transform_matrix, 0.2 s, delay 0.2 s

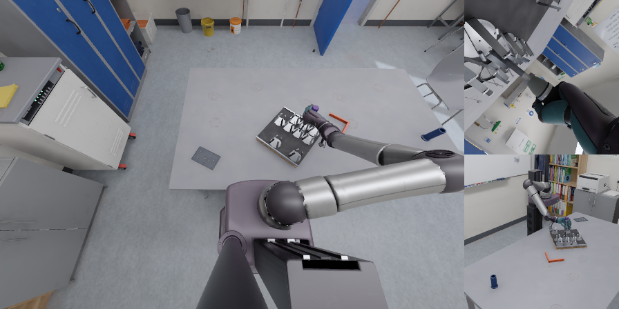R 583 -262 191, 96 -27 -7, 26 96 -11, 0, tips 36 65 102, 20 36 70, 6 35 70, -9 31 65, -21 30 63. Base. Camera 2 152 843, 41 1 -91, 1 -100 0
matrix: -0.099 0.257 0.961 0.583 -0.089 0.960 -0.266 -0.262 -0.991 -0.112 -0.072 0.191; gripper: 0.000; thumb: 0.036 0.065 0.102; index: 0.020 0.036 0.070; middle: 0.006 0.035 0.070; ring: -0.009 0.031 0.065; little: -0.021 0.030 0.063
base: 0.000 0.000 0.000

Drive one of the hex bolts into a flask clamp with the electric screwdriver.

matrix: -0.109 0.255 0.961 0.583 -0.080 0.961 -0.265 -0.262 -0.991 -0.106 -0.084 0.180; thumb: 0.035 0.070 0.099; index: 0.021 0.044 0.055; middle: 0.005 0.043 0.057; ring: -0.011 0.041 0.055; little: -0.021 0.039 0.048
